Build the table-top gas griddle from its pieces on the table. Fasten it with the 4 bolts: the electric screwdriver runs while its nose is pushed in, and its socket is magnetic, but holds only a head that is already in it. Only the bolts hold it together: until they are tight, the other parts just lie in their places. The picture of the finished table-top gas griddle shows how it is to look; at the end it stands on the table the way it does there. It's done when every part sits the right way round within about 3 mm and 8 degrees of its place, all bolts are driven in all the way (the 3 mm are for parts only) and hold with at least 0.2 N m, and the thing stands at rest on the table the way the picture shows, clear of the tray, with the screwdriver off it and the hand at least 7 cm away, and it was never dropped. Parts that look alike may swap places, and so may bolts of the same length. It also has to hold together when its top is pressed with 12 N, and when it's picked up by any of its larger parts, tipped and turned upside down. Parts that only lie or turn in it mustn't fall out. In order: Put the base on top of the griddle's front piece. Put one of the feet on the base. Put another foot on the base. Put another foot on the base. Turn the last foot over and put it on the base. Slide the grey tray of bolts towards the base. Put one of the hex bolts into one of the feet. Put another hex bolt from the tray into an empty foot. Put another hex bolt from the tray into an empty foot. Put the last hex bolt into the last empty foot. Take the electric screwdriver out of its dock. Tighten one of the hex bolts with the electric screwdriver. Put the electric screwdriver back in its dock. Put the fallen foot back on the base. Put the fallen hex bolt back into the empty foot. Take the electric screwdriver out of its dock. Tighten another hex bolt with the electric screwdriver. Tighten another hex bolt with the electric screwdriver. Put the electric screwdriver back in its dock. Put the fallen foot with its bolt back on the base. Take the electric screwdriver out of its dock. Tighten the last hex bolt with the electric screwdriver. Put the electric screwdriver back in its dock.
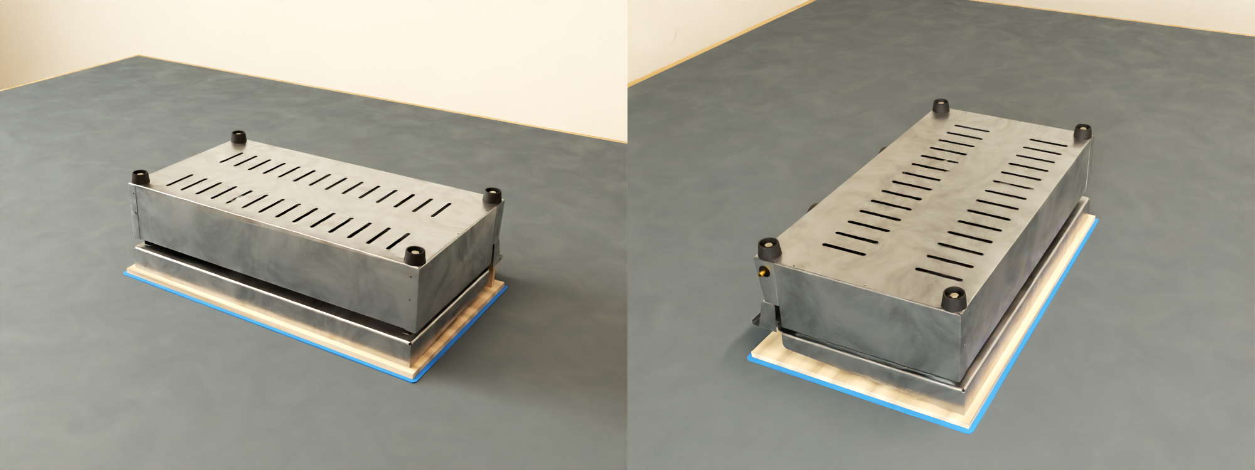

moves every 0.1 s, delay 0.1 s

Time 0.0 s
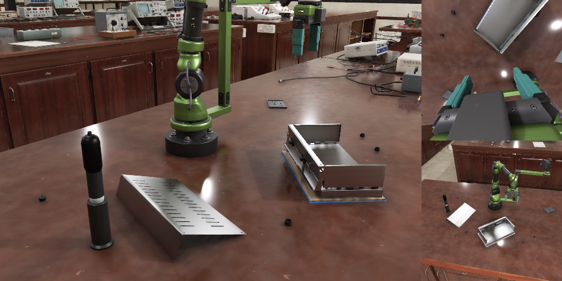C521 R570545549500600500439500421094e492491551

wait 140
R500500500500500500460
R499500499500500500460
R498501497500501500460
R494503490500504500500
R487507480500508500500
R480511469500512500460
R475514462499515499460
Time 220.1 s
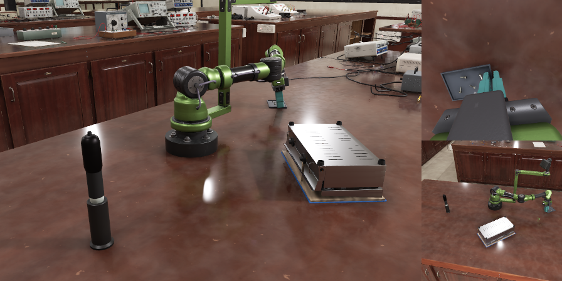C521 R575621668518598499496500400010e551565592

hold
hold
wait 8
R500500499
R501500497
R501500494
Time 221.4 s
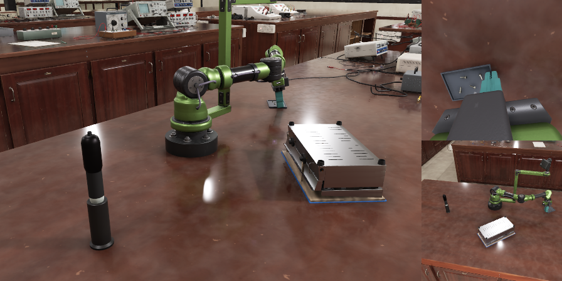C521 R575621668517598500496500400003e552565591

R502500491
R502500489
R503500487
R504500486
R504500484
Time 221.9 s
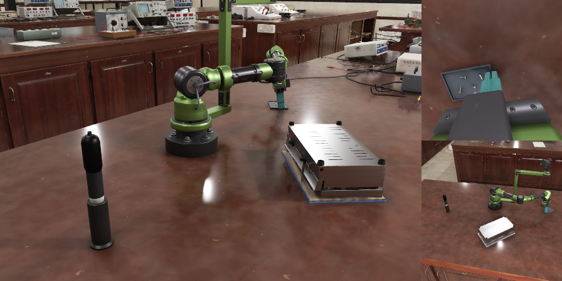C521 R576621662518598500496500400003e555565586

R504500482
R504500481e508503481
R504500480
R504500478
R506500477
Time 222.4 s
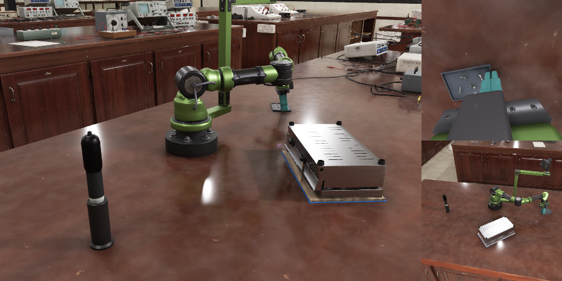C521 R578621653517598500496501400003e559566576

R506500477
R506500477
R506500477
R506500476
R506500477
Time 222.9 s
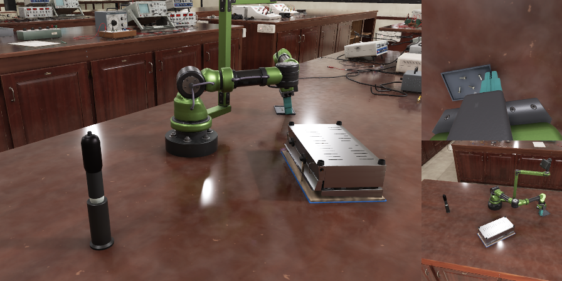C521 R580621642518598500496501400003e561565565

R505500477e503502479
R505499478
R505499480
R505499481
R505499483
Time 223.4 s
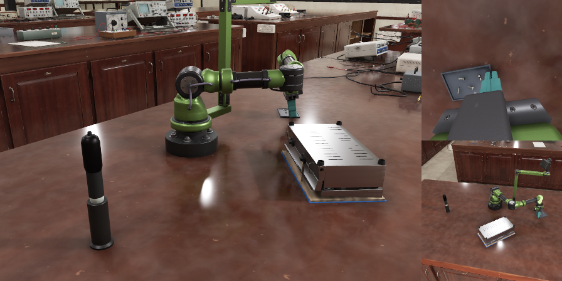C521 R583621632517599500496501400003e562565555

R504500484
R504500486
R503500487
R503500489
R502500492
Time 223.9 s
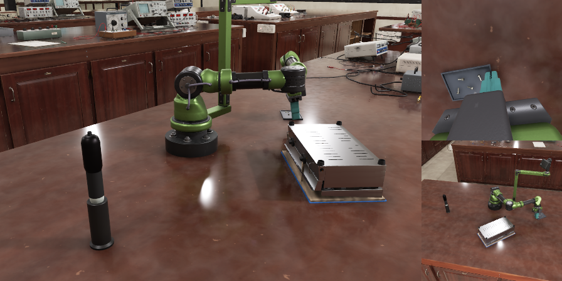C521 R584621626517598500496501400003e562565549

R502500494
hold
hold
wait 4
R501500499500500500515
R501500499500500500509
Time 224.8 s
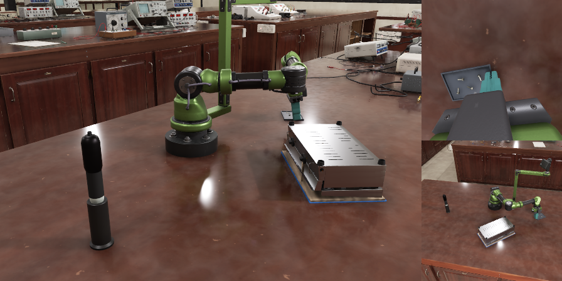C521 R584621624517598500496501400003e562565548

hold
hold
hold
R500499500
R500496501
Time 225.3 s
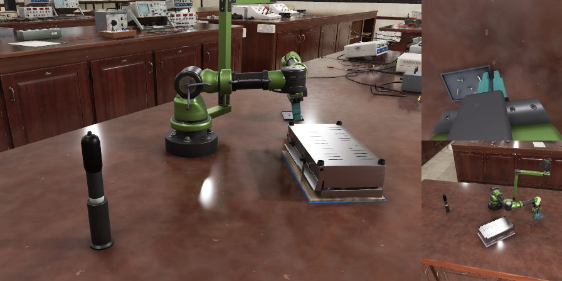C521 R585621624517598500496500400012e562565547

R501490503e500497504
R503483508
R507475516
R511469523
R512469526
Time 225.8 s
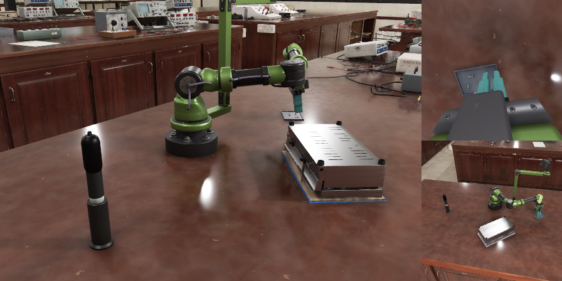C521 R587610630517599500496500400012e562558554

R511474524e496486529
R507483516
R504492508
R502498503
R500500501
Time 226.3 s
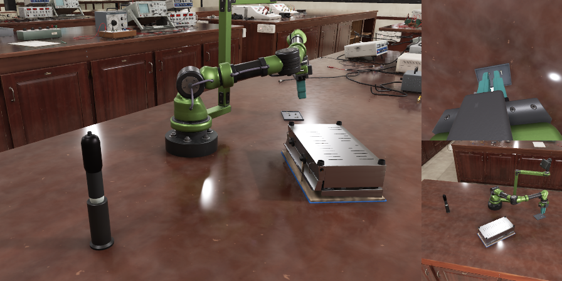C521 R591602638517599500496500400012e560554563

hold
hold
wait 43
R500500500499500500500
R498503500498497502500
R496507501496493503500
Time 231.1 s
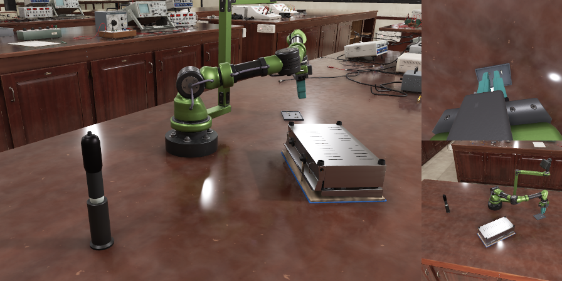C521 R591602638517599499497499400012e560554564

R494510501495489505500
R492512501494486506500
R491513501493484507500
R492512501493483507500
R493510501494483508500e497503514
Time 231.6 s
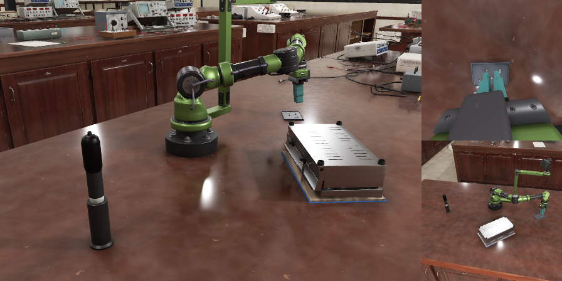C521 R587608638508599491521490403012e559554570

R493509501494484508500
R494508502495484508500
R495506502496483508500
R496505502497483508500
R496503503498482507500
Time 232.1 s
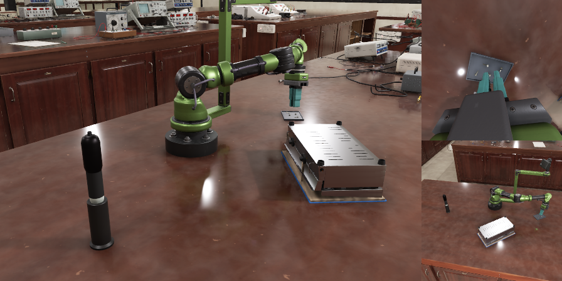C521 R584613639497598483551487415012e557554577

R498500504499482507500
R499498505500482507500
R500496507501482506500e496501511
R501494507502482506500
R501496508503484505500
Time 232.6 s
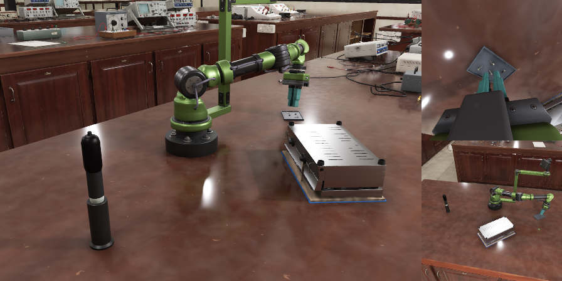C521 R583612642492598480577494437012e554554583

R501499507503487503500
R501503505502491502500
R501505502
R500505501500499500500
R500502500500499500500
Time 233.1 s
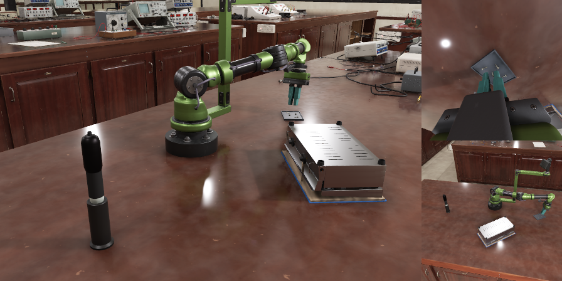C521 R583612644490598482587500451012e553555585

hold
hold
R500500500
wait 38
R499501498
R496504493
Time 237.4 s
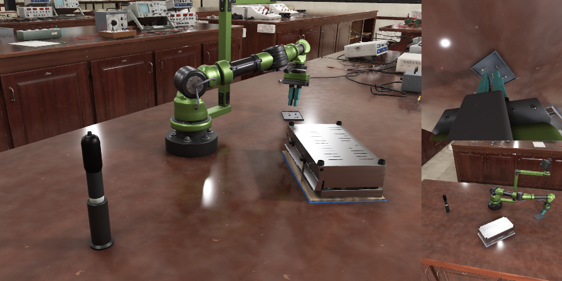C521 R583613644490598482588500452012e554555585

R493507487
R490510483
R489512481e511506473
R491512485
R495511492
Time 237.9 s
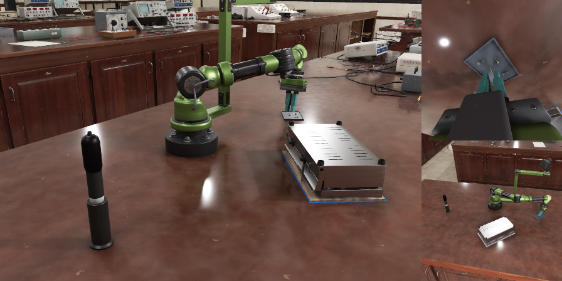C521 R579618636490598482588500452012e559556573

R498508497
R500505499
R501502500
hold
R500501500
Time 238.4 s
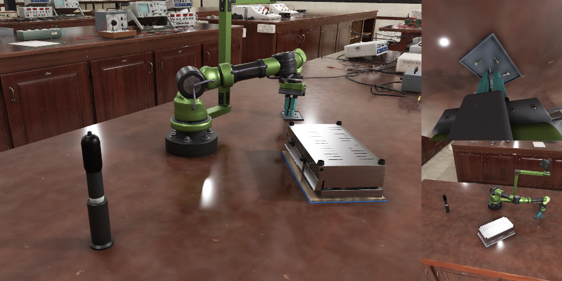C521 R578621635490598482588500452012e559558572

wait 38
R500500500500500500488
hold
hold
hold
hold
hold
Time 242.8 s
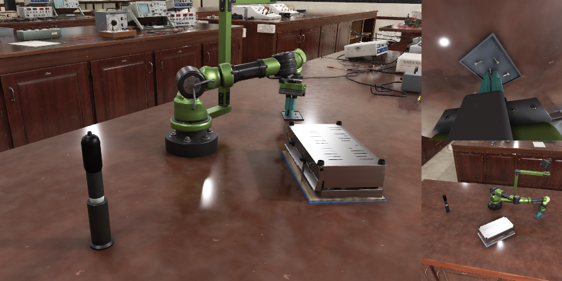C521 R578621635490598482588500452006e559558572

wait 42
R500498500
R500493498499500500500
R501487493498499501500
R505483481495496503500
R509482467492494505500
R512482456489492505500e498481489
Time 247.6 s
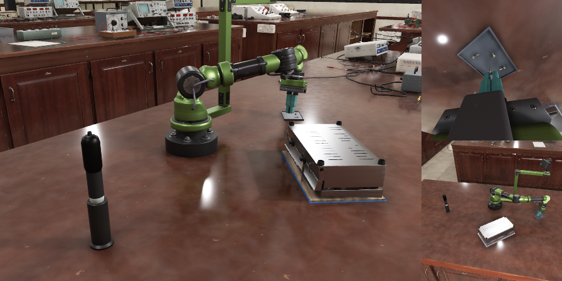C521 R580615630488597477589500455006e558551570

R514483450487491506500
R516484448485490506500
R516483447485490505500
R516483447485490504500e494480493
R517483446485490504500
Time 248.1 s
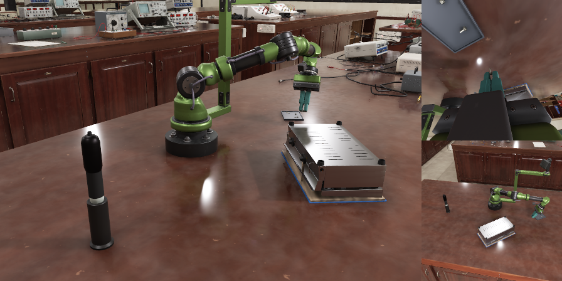C521 R588606603486587452596500471006e556540565

R517483447484489504500
R517482447484489503500
R517483447484490503500e494485491
R518483447485490502500
R518483448485490501500
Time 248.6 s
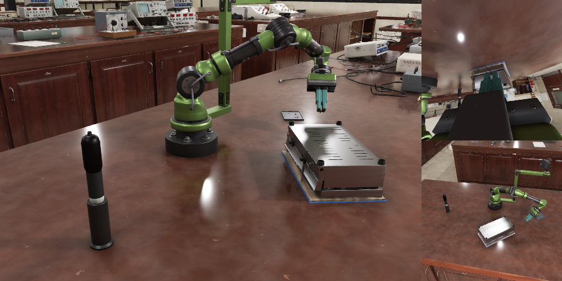C521 R597597574492569428599500489006e552531560

R519482448484490500500
R519483449484490500500e495490487
R518483451485490500500
R515488458487492499500
R512495467490493499500
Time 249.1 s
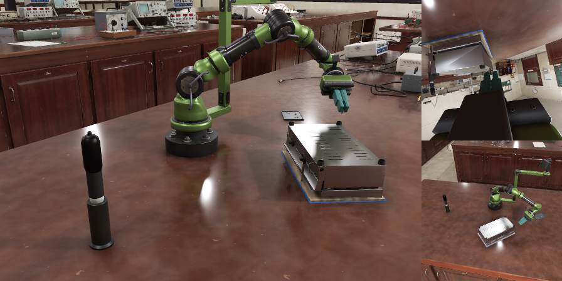C521 R607588547507547412600500507006e550525553

R508500480494495500500
R504503491497498500500
R501504498
hold
hold
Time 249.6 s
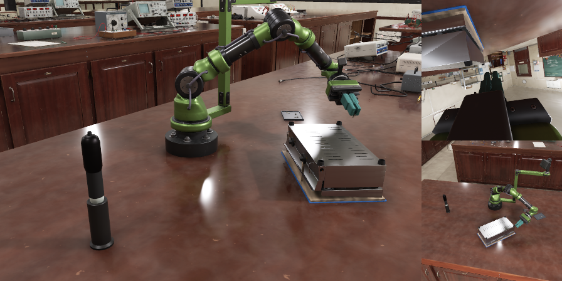C521 R610588540512539409599500513006e550526552

hold
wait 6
R499500500
R498500500
R492500499
R485500498
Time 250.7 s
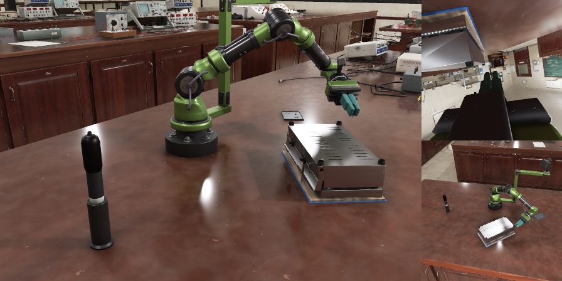C521 R608589540512539409599500513006e549525551

R480502498e494492490
R479503497
R484505498
R491507499
R496507500
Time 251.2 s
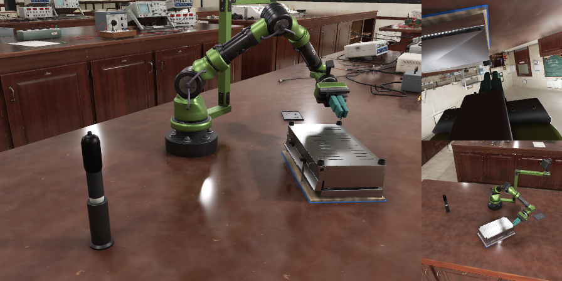C521 R599591539512539409599500513006e547522548

R499505500
hold
R501502501
R500502500
hold
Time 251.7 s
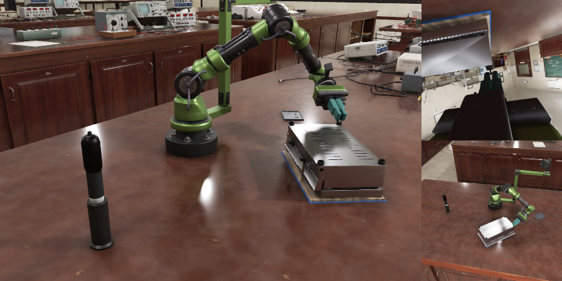C521 R599592539512539409599500513006e548523548

R499501499
R500501499
hold
R501501499
R502501500
R501500501499500499500
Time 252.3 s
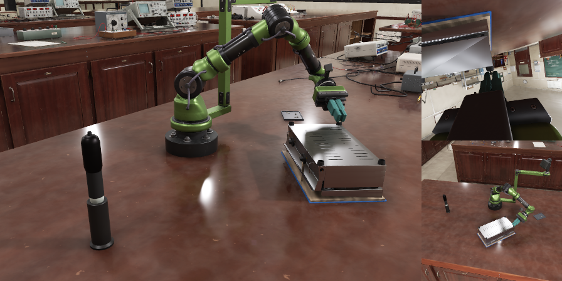C521 R599593539512539409599500513006e548523548

R500500502498500499500
R499500502
R499500500498500500500
R499500499
R499500499497500500500
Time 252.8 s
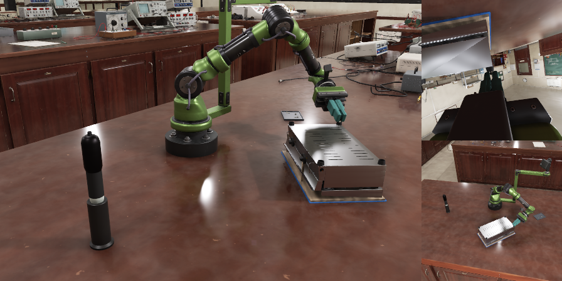C521 R599593539512537408599500513006e548524550

R500500499495500499500
R500499500494500499500
R501499501494500499500
R501500502494500499500
R500500502494500500500
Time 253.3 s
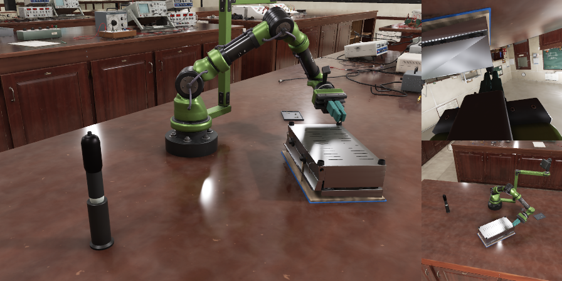C521 R599592539513528405599499513006e550526554

R499500502494500500500
R498500502495500499500
R498500501493500499500
R499500500492500499500
R500500500494500499500
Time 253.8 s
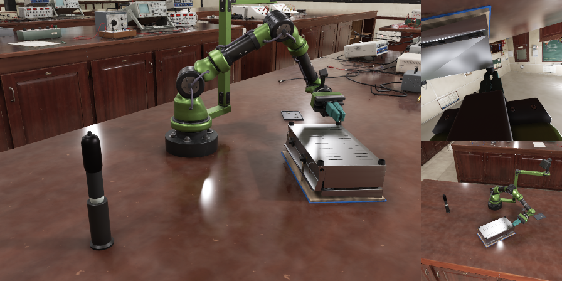C521 R599593540513516402599500513006e551528560

R500500500
Re499499505
hold
hold
hold
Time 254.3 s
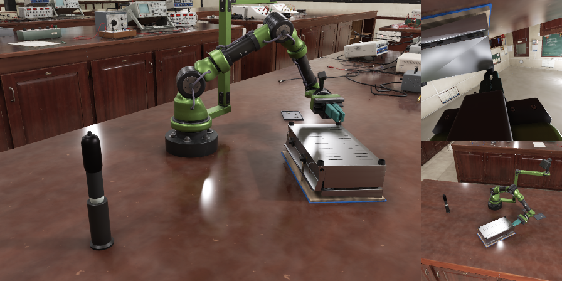C521 R599593540513512402599500513006e551528563

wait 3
R500501500500500500514
R500501500500500500504
hold
R500499500
R500498500
